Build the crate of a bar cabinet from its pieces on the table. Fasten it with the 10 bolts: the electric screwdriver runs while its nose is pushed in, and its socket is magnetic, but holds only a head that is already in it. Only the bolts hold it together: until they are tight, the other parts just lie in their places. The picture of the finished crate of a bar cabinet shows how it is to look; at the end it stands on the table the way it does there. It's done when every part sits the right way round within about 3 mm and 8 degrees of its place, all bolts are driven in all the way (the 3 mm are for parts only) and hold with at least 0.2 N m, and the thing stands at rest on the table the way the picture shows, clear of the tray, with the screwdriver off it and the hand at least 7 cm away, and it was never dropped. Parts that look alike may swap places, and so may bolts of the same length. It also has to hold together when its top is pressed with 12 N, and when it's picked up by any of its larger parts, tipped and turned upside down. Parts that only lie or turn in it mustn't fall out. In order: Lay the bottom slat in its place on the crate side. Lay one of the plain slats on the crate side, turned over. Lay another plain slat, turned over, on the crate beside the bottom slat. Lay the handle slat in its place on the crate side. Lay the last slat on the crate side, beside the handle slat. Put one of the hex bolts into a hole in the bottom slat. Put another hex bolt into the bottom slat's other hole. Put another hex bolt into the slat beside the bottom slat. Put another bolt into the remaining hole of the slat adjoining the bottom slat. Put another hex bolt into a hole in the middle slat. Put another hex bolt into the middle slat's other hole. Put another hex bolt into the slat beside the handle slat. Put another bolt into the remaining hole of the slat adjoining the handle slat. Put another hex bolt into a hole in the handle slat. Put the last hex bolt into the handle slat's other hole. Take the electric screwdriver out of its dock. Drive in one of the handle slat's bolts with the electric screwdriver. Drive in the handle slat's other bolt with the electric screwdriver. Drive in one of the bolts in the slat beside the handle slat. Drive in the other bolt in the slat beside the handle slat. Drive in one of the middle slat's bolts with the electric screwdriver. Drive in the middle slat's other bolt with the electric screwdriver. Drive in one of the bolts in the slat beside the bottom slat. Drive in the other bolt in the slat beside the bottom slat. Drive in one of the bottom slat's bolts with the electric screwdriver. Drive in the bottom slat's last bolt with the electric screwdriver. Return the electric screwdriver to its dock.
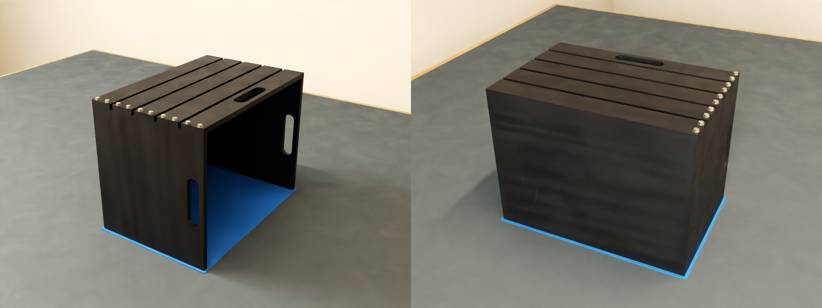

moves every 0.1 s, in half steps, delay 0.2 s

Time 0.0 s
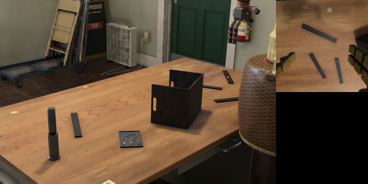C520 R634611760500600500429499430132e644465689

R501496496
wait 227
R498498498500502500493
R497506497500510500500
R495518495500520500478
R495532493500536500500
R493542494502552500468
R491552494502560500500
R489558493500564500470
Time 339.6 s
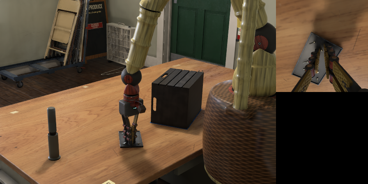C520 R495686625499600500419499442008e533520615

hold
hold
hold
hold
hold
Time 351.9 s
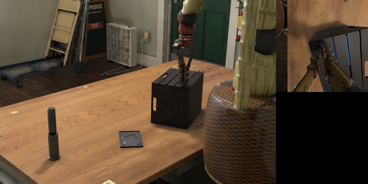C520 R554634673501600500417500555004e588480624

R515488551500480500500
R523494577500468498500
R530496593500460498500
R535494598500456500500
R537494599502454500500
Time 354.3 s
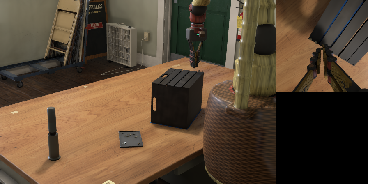C520 R573633730500600500402500478004e593492656

hold
hold
hold
R501498494
R502502492
R502502490
R501500494
R501498496
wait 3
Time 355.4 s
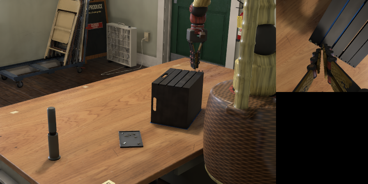C520 R573634729500600500402500478004e593492656

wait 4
R500498498
hold
R500500498
R500500498
R501500496
R501502496
R501506496
R501510496
R500496498
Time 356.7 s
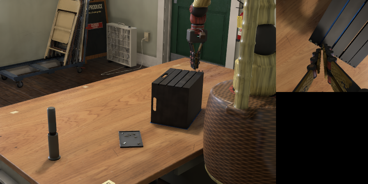C520 R573634730499600500402500478004e593492656

hold
hold
hold
hold
hold
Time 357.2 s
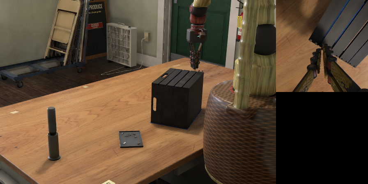C520 R573634730500600500402500478004e593492656

hold
hold
R501496496
hold
hold
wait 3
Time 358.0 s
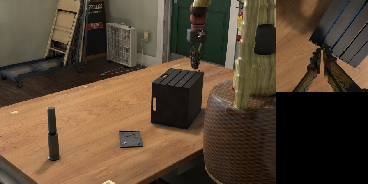C520 R573634730500600500402500478004e593492656

R500500498
R501502496
R501502496
R501506496
R500506498
R498502498
R499500496
R499500496
hold
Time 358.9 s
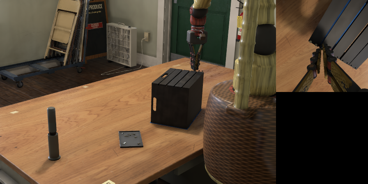C520 R573636730500600500402500478004e593493657

R501498496
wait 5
R501498496500500500514
R501498496500500500506
hold
hold
hold
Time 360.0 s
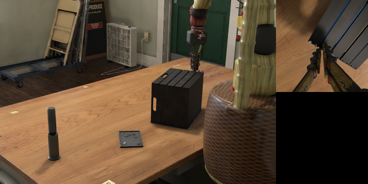C520 R573636729499600500402499478005e593493657

hold
hold
hold
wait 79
R499492496
R499476496
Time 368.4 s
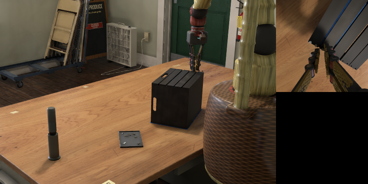C520 R573636729499600500402499478012e593493657

R491464486500496500500
R471468458500486500500
R448482431500476500500
R435490415500470500500
R433492415500468500500
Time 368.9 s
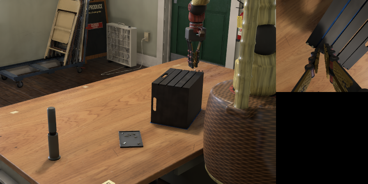C520 R569631724499600500404499472012e593490652

R436494413498466500500
R438492414498466502500
R433490415498468502500
R433490417500468502500
R435492417500468502500
